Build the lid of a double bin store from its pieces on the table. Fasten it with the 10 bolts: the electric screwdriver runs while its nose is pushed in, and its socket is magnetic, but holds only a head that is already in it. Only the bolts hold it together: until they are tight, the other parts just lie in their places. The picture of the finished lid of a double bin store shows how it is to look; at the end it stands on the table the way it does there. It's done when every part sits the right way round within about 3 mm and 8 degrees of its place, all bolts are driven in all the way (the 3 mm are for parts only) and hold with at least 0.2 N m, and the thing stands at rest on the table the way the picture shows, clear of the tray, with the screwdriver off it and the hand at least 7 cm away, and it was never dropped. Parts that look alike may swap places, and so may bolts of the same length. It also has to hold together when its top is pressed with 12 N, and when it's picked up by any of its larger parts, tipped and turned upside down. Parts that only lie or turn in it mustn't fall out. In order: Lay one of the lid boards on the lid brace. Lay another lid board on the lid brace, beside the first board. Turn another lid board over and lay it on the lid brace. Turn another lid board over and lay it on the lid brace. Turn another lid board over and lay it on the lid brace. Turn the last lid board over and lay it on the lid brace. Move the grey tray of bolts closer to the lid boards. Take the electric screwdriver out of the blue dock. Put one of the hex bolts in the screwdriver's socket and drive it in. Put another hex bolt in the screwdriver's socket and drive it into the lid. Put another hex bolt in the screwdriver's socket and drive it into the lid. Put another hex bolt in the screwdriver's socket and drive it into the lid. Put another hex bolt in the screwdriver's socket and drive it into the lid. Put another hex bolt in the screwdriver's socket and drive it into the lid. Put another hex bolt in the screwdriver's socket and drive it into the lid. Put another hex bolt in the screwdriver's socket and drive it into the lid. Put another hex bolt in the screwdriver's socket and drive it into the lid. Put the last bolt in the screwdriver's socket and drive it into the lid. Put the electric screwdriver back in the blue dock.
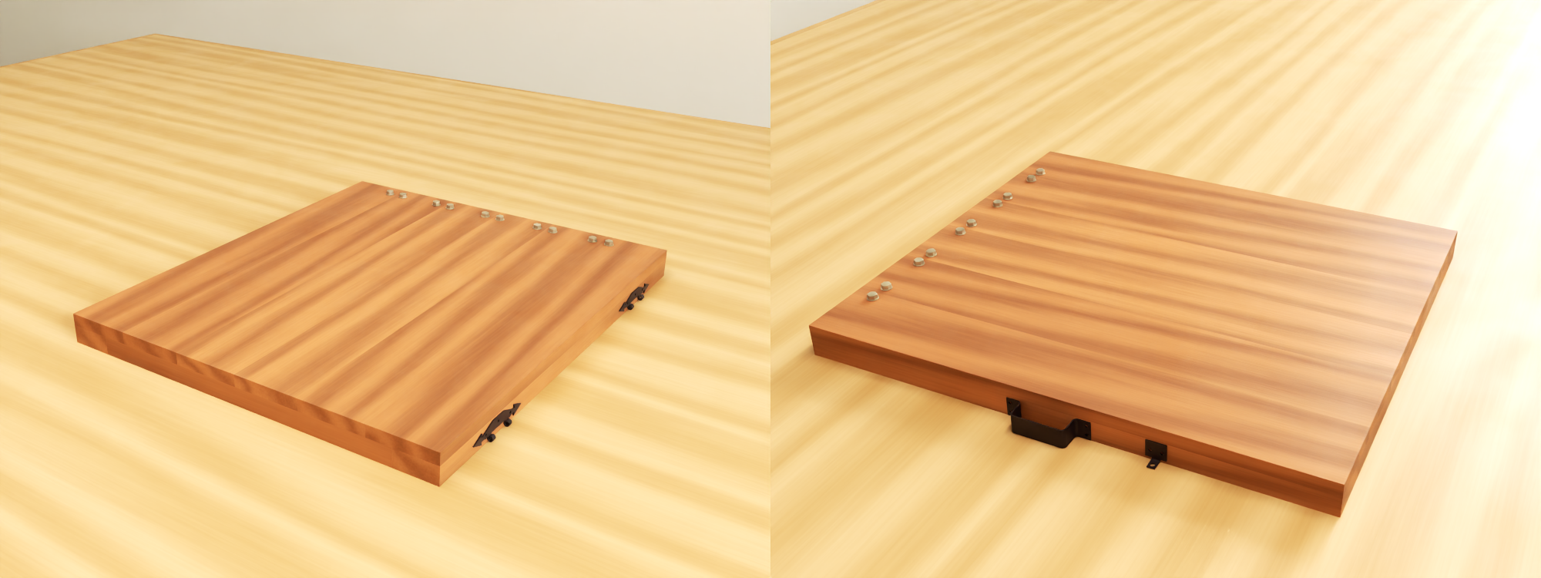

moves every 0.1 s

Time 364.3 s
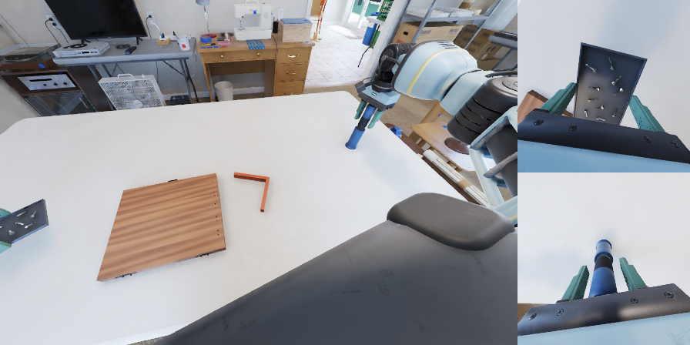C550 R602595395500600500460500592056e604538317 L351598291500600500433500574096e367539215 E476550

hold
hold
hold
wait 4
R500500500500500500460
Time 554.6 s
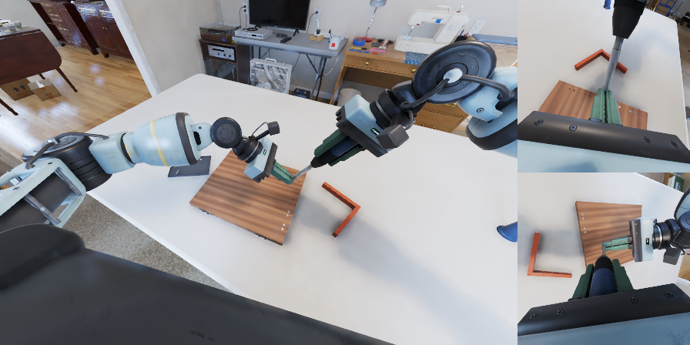C550 R537568321451586513416450522032e617532260 L523594325577561480475500403001e408561310 E514550

hold
hold
R500500500
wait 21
L500500500500500500514
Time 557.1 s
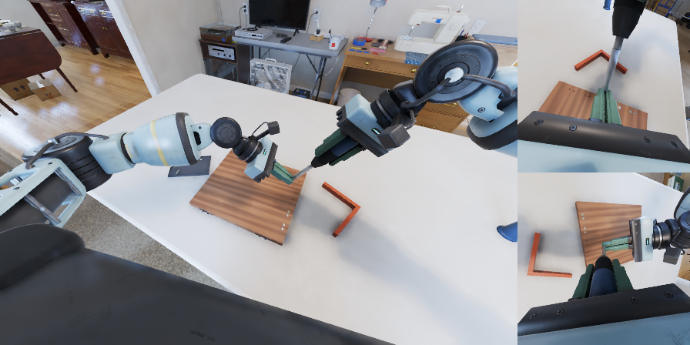C550 R537568321451586513416450522032e617532260 L523594325577561480475500403001e408561310 E514550

L500500500500500500508
hold
hold
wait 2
L499499500
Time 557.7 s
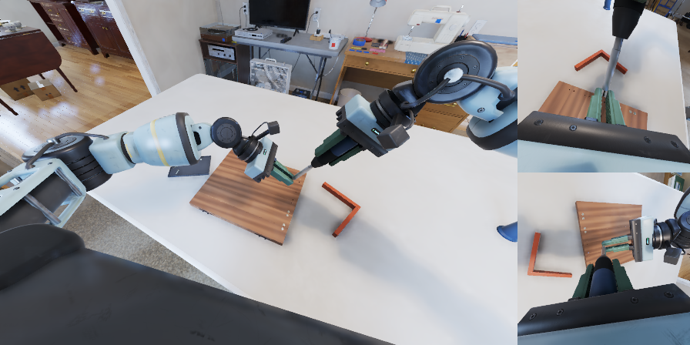C550 R537568321452587513416450522032e617532260 L523594325577561480475500403009e408561310 E514550

L493495501e493494500
L487490503
L486489504
L489491504
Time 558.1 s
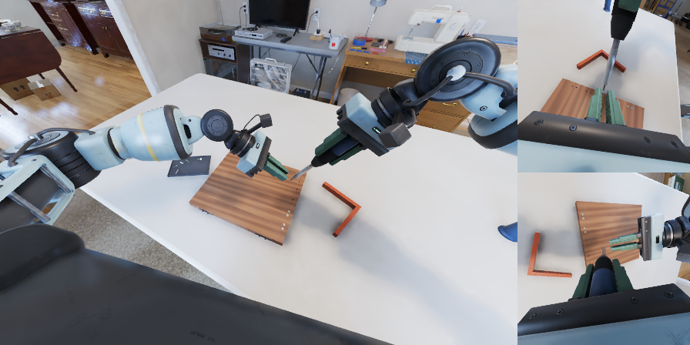C550 R537567321452587513416450522032e617531260 L518590326577561480475500403009e404558309 E514550

R497501500499500497500 L495501507
R494504500498500494500 L502509511
R490510501497500488500 L506516517
R487515501496500482500 L508522522
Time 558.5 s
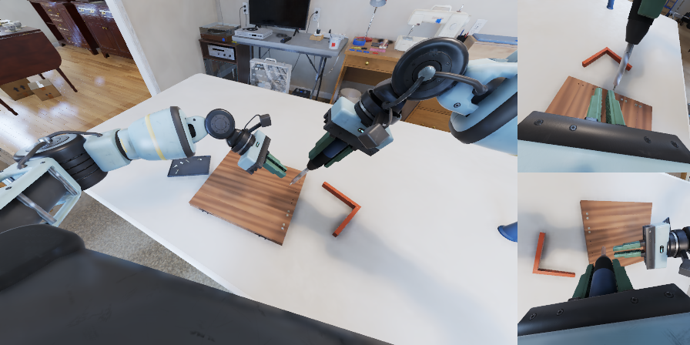C550 R534571321464593510410463524032e613529264 L519594332577561479474500403009e406560310 E514550

R486516501495500479500e463481525 L514527521
R488516501495500478500 L519529516501499501500e526512504
R489515501495500480500e460488522 L521525508
R489512502497500485500 L519516503
